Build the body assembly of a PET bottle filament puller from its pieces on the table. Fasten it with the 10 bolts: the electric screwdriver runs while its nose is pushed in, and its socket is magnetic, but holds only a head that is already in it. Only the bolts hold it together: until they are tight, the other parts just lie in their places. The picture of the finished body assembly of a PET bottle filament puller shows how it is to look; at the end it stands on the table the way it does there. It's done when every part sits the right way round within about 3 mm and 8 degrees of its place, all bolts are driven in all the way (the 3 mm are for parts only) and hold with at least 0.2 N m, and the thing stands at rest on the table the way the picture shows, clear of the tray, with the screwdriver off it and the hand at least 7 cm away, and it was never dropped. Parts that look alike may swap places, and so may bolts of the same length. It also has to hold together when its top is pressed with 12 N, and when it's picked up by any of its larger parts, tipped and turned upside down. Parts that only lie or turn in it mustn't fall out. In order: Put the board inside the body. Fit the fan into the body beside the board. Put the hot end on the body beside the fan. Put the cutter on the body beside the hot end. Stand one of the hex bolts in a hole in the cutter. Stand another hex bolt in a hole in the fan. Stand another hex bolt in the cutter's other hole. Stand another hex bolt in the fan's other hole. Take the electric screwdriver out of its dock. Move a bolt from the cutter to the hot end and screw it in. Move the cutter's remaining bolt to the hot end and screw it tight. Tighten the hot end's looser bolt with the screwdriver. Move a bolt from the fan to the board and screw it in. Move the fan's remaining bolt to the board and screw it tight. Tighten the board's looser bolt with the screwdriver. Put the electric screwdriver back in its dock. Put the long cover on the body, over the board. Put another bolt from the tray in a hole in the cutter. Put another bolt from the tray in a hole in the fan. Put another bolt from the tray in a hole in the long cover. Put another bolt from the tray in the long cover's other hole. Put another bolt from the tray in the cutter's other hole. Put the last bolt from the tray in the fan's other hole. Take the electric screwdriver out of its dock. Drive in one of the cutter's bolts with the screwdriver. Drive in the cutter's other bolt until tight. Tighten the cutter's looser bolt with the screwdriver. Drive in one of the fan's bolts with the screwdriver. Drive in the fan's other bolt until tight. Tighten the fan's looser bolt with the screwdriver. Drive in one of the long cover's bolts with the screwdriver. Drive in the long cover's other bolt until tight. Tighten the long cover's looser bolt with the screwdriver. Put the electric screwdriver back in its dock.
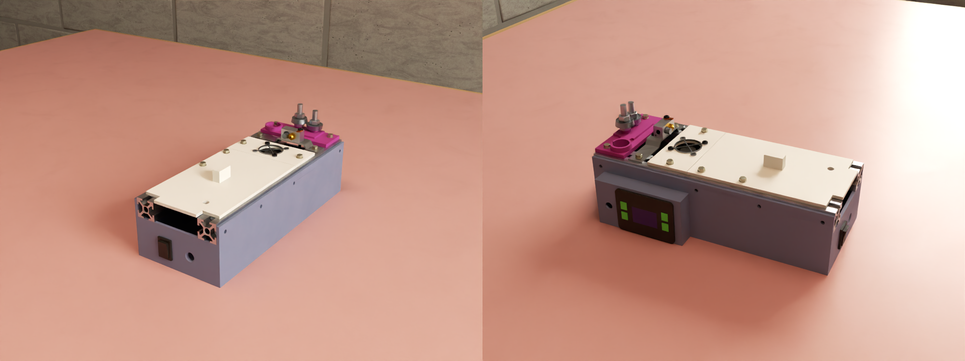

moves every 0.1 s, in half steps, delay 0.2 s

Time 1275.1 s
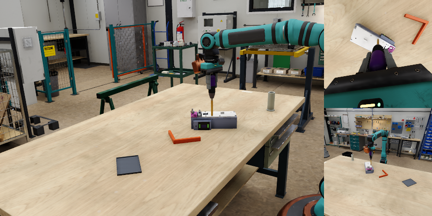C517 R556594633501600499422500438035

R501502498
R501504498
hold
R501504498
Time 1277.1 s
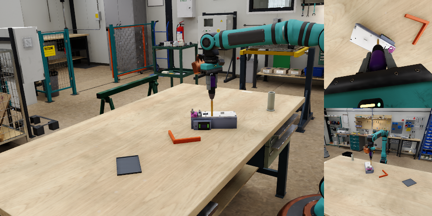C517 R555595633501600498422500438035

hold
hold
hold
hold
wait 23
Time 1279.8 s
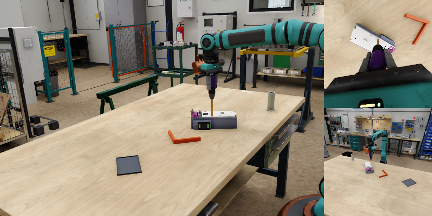C517 R556595633501600499422500438035

hold
hold
hold
hold
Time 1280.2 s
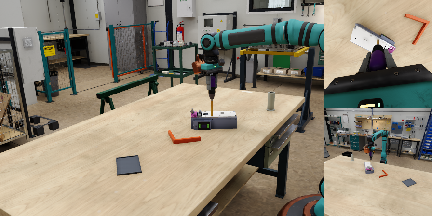C517 R556595633501600499422500438035

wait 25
R501502498
R500498500
R500496500500498500500
R500494500500494500500
R500468500
R500424500502496501500
R508400506502500501500
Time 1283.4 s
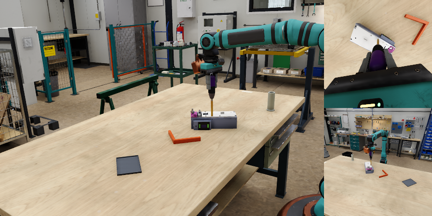C517 R555595633501600498423500436035

R523408516502506501500
R548440533500512500500
R579460549500520500500
R604474559501526498500
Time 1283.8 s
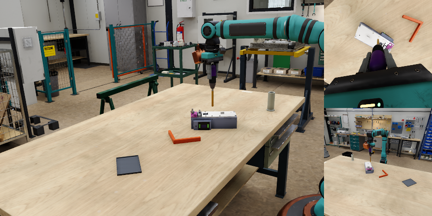C517 R557581635500600499422500437035

R615482563503530500500
R616486564503532499500
R615488565503532499500
R615490569501530498500
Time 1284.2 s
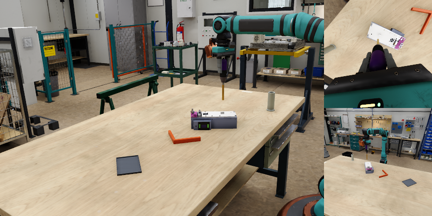C517 R574577645500600499414500450035

R616496569501530498500
R618496570500530500500
R620492568502532501500
R619486568503532499500
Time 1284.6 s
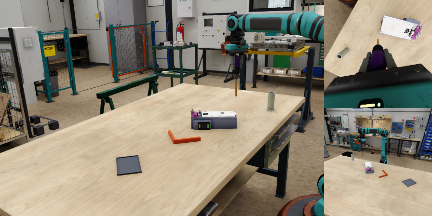C517 R594576658500600499406500467035

R616486569502530499500
R614486570502530498500
R616490571502530500500
R616490571502532498500
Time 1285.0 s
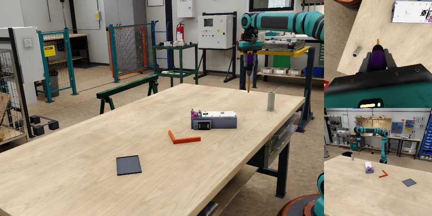C517 R614575670500600499401499485035

R617490574502532498500
R614492572500530498500
R615500570500530500500
R604514562502526500500
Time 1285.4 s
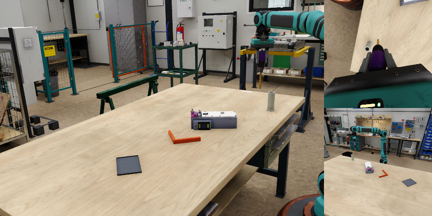C517 R634574683500600500400500504035

R584526547502522500500
R553546528
R527568513
R509586502
